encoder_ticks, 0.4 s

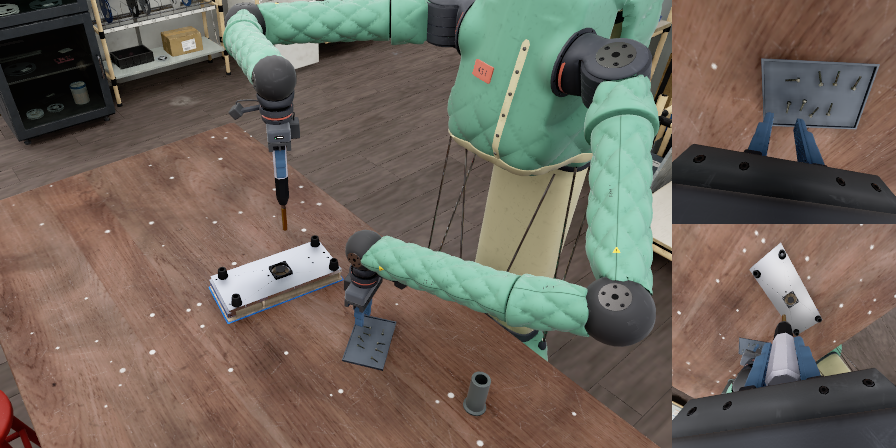R joints 86 43 -80 113 -90 97 -80, 706 -127 376, 0 0 -100, -50 -87 0, 29. L joints 64 39 -93 111 64 -80 11, 635 86 38, 0 0 -100, 90 43 0, 30. Torso joints 756. Base. Camera 1261 790 1061, -48 -62 -62, -79 61 0
3032,2532,1132,3338,1023,3155,1143,29,2781,2489,992,3316,2776,1137,2170,30,756,0,0,2048

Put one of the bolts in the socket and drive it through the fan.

3032,2532,1133,3338,1023,3156,1143,19,2780,2490,993,3316,2776,1138,2174,11,756,0,0,2048
